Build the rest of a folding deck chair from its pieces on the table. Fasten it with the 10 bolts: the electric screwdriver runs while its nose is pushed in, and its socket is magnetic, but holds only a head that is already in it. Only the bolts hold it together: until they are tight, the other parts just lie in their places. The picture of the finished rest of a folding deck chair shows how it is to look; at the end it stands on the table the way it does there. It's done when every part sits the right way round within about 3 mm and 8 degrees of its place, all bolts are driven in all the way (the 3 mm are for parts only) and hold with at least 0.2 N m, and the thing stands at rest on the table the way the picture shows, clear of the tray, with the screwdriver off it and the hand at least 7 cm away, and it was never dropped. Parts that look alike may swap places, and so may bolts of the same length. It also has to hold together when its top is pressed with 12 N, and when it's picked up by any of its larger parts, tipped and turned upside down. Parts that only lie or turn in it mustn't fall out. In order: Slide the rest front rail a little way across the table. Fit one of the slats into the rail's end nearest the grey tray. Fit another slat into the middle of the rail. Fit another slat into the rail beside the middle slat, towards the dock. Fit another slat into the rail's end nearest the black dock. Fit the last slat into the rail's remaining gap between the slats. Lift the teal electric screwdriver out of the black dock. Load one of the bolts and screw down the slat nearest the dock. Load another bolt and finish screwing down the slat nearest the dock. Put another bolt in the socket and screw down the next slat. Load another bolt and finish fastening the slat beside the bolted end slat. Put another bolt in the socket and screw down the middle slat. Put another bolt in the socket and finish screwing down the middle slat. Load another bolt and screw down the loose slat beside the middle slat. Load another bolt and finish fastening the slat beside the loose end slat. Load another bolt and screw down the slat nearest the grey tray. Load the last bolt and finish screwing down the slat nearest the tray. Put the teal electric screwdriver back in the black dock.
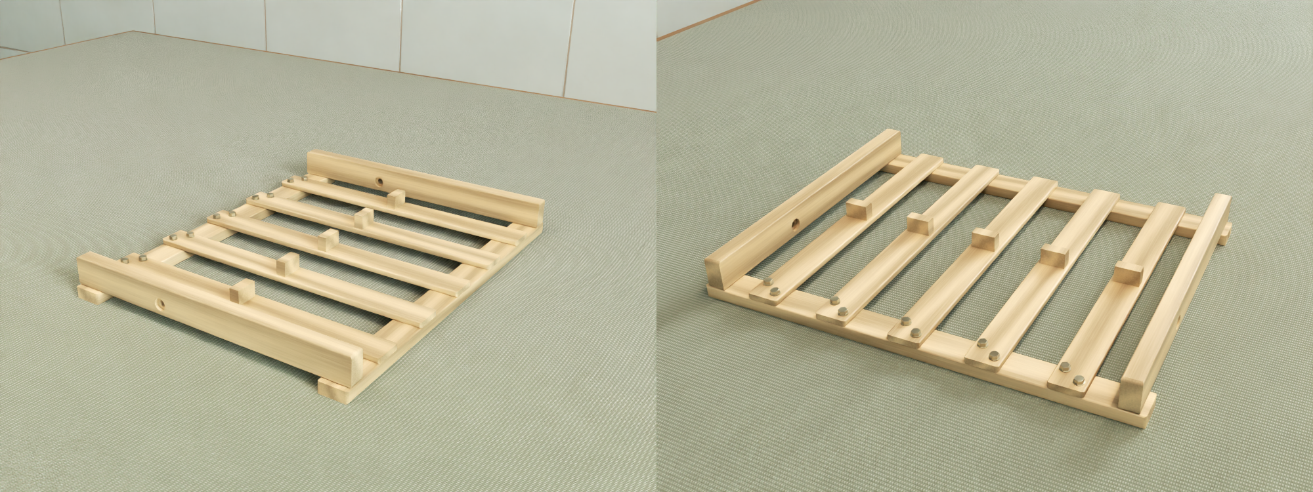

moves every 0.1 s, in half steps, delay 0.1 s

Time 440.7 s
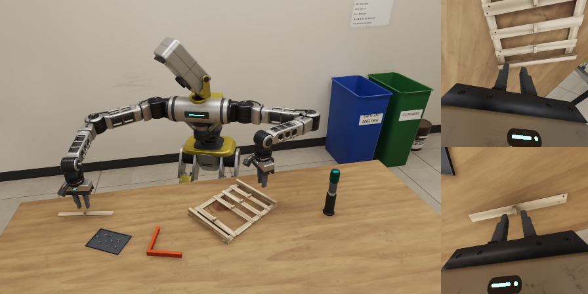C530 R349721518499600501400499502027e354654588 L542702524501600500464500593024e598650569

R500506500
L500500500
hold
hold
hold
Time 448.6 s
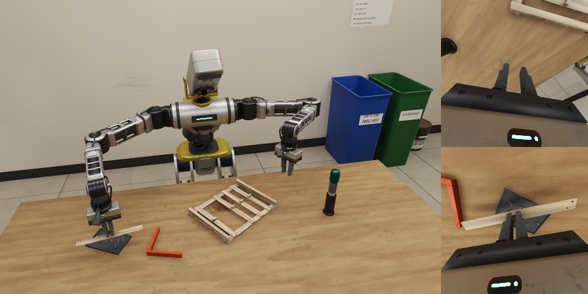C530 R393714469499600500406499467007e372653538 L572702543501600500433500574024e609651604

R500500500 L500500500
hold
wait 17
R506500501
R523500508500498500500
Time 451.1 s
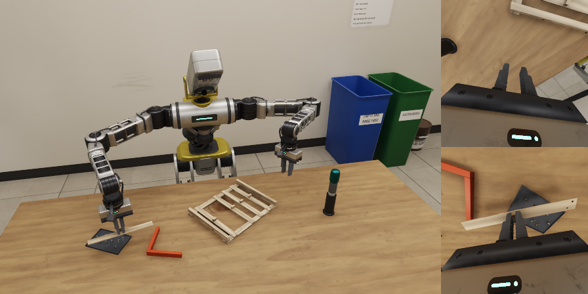C530 R405714473499600500409499458007e372653538 L572702543501600500433500574024e609651604

R601498534502444499500
R601498534502438499500
R599498534500438500500
R599498534500438500500
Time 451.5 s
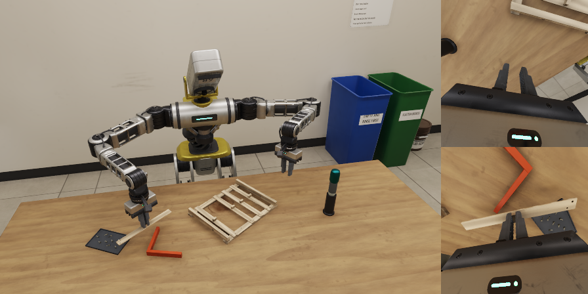C530 R427713481499600500435499424007e377653534 L572702543501600500433500574024e609651604

R601498534500438500500e543494470
R601496534500438500500
R600494536500438500500
R598498536500440498500
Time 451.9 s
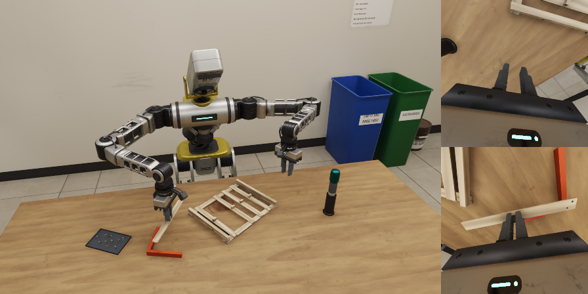C530 R449713488499600499476499403007e386653527 L572702543501600500433500574024e609650604

R599498534500440498500
R599498534500438500500
R599498534500438500500
R599500534500438500500
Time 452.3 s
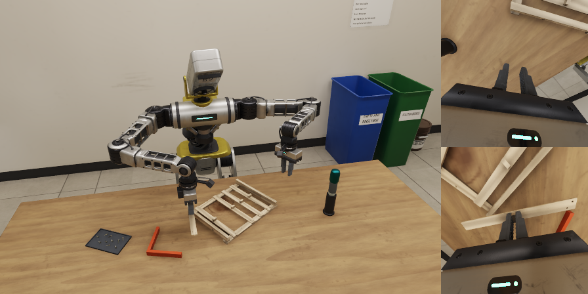C530 R471712496500600499523499403007e401653521 L572702543501600500433500574024e609650604

R599500534500440500500
R597498533500448498500
R589500531500460498500
R568512524500474500500
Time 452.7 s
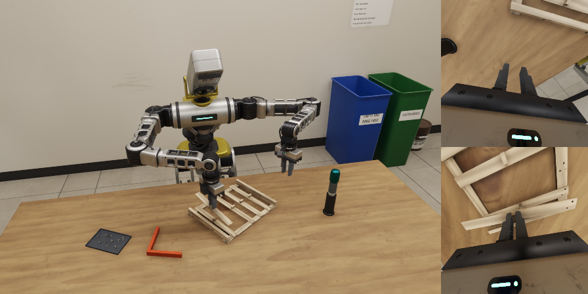C530 R492712503500600499561500421007e419654517 L572702543501600500433501574024e609650604

R545526516498486500500
R525538508 L500500500
R512542503500498498500
R504538499
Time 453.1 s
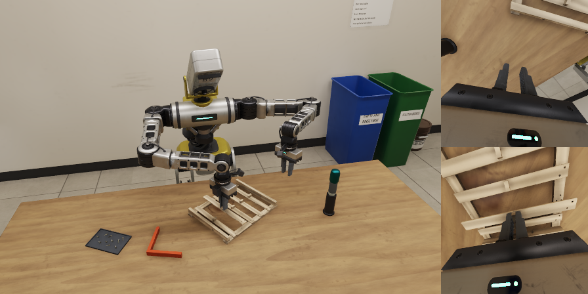C530 R501718506500600499568499427007e429656517 L572702543501600500433501574024e609650604

R500532500500500500500
R500518500
hold
hold
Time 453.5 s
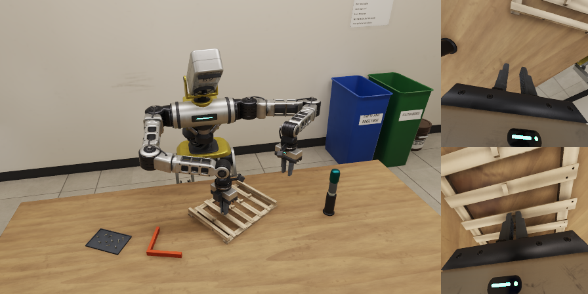C530 R501724506500600499568499427007e430660518 L572702543501600500433500574024e609650604

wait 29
R498504501
R497506505
R499506504500502498500
R500504502
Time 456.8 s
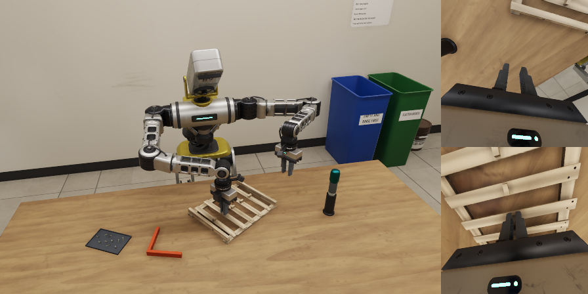C530 R501724507501600499568499427007e430660518 L572702543501600500433500574024e609650604

R500506500500500500500
R500506500
R500504500
hold
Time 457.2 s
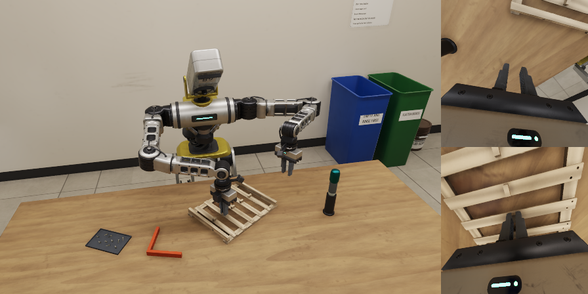C530 R501726507501600499568499427007e430661518 L572702543501600500433500574024e609650604

hold
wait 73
E510495
E535484
E569470
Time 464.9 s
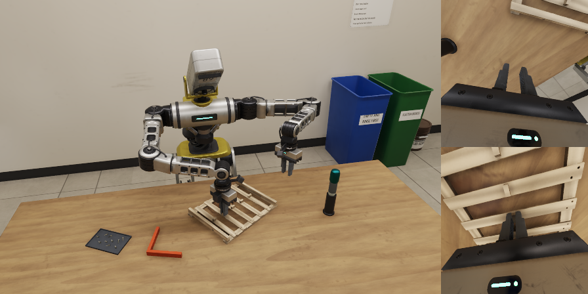C530 R501726507501600499568499427007e429661518 L572702543501600500433500574024e609650604

E600456
E620447
E623445
E609451
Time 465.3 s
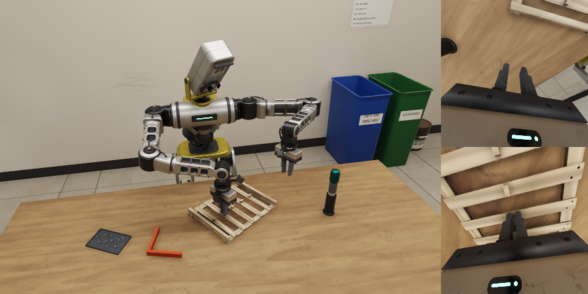C530 R501726507501600499568499427007e429661518 L572702543501600500433500574024e609650604

E579465
hold
hold
hold
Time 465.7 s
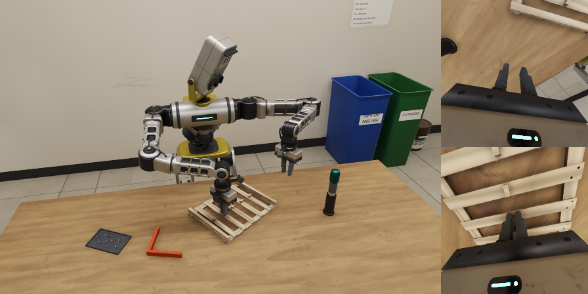C530 R501726507501600499568499427007e429661518 L572702543501600500433500574024e609650604

hold
hold
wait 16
R500502500500500500517 L500500500500500500505
L506494490
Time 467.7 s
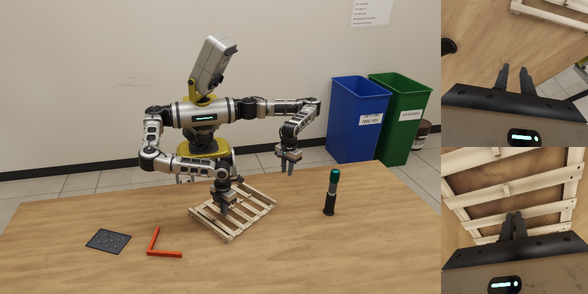C530 R501726507501600499568499427007e429661518 L572702543501600500433500574024e609650604

L512484477500500500514
L521472457
L530462441500500500511
L536454428
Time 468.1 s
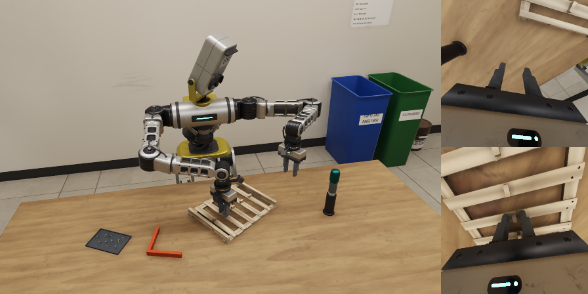C530 R501726507501600499568499427024e430661518 L575698536501600500433500574048e608650601

L538450422500500500513
L540448423
L543446424499500498510
R500486500 L549446429
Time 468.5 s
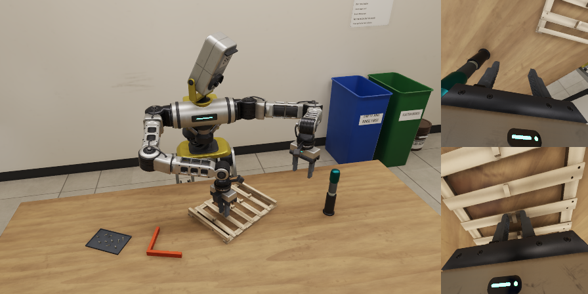C530 R501726507501600499568499427024e430661518 L584687519500600501433500574071e606648588

R500470500 L556444437
R485452502 L568446453
R464440505 L577450473
R432448507 L580458495
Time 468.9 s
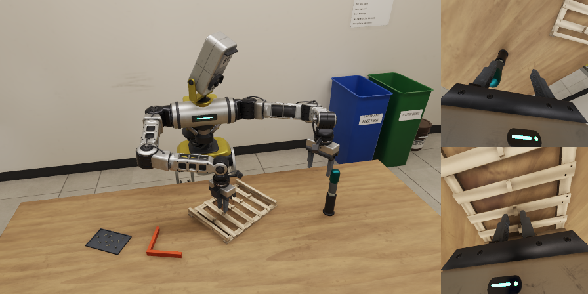C530 R498718507501600499568499427024e428658517 L597675507500600501433500574072e601644576

R408470513500500500500e407476504 L580466509
R394484514 L558488512e502488508
R391486513 L532510507
R391484513 L513514502
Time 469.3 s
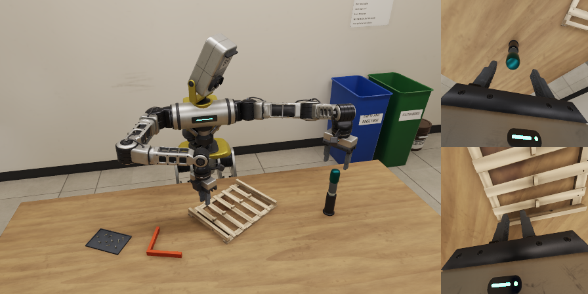C530 R478711509501600499568498427024e409652518 L611669509500600500433500574072e600641575

R393490515 L504512502500500500500
R394486513
R393486515
R392486513
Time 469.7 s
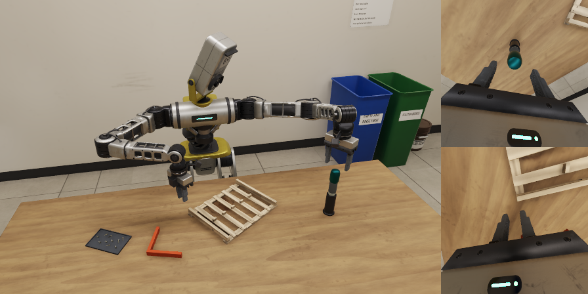C530 R455708513502600499568498427024e386650527 L612671509500600500433500574072e601641576

R391486513
R393486512
R393486512
R394486514
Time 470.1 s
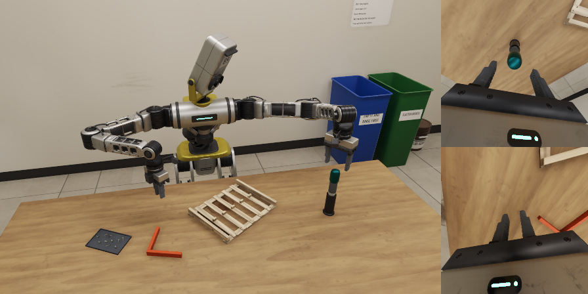C530 R431705515502600499568498427024e367649544 L612671509500600500433500574072e601641576

R399486513
R416488510
R435492508
R461494504
